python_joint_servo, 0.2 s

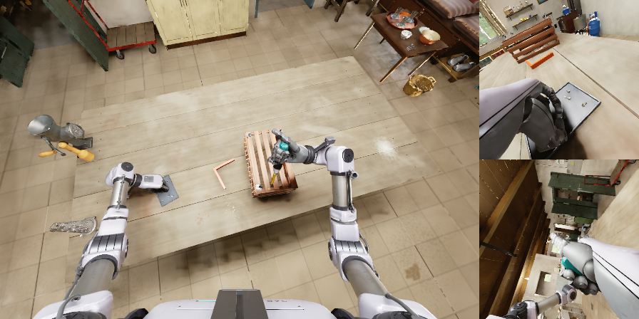R joints 9 20 107 127 -83 48, 391 -102 428, -62 64 46, 66 74 -14, 0, tips 69 94 79, 21 32 68, 5 29 61, -10 28 59, -27 39 71. L joints 12 30 62 68 -90 -90, 367 416 4, -20 -5 -98, -24 97 0, 0, tips 16 -35 109, 22 -58 110, 5 -44 74, -11 -40 66, -27 -37 59. Torso joints 702. Base. Head 0 69. Camera 216 0 869, 36 0 -93, 0 -100 0
right.servo_j([0.161, 0.350, 1.866, 2.219, -1.443, 0.843])
right.gripper.move(0.000)
right.move_thumb(0.069, 0.094, 0.079)
right.move_index(0.021, 0.032, 0.068)
right.move_middle(0.005, 0.029, 0.061)
right.move_ring(-0.010, 0.028, 0.059)
right.move_little(-0.027, 0.039, 0.071)
left.servo_j([0.208, 0.530, 1.083, 1.180, -1.563, -1.573])
left.gripper.move(0.000)
left.move_thumb(0.016, -0.035, 0.109)
left.move_index(0.022, -0.058, 0.110)
left.move_middle(0.005, -0.044, 0.074)
left.move_ring(-0.011, -0.040, 0.066)
left.move_little(-0.027, -0.037, 0.059)
torso.move(0.702)
base.move(0.000, 0.000, 0.000)
head.move(-0.001, 1.202)

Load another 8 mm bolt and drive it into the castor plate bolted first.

right.servo_j([0.162, 0.351, 1.868, 2.217, -1.444, 0.846])
right.move_thumb(0.064, 0.095, 0.080)
right.move_index(0.021, 0.034, 0.064)
right.move_middle(0.005, 0.033, 0.058)
right.move_ring(-0.010, 0.030, 0.054)
right.move_little(-0.027, 0.039, 0.068)
left.servo_j([0.216, 0.525, 1.066, 1.172, -1.563, -1.586])
left.move_ring(-0.012, -0.040, 0.065)
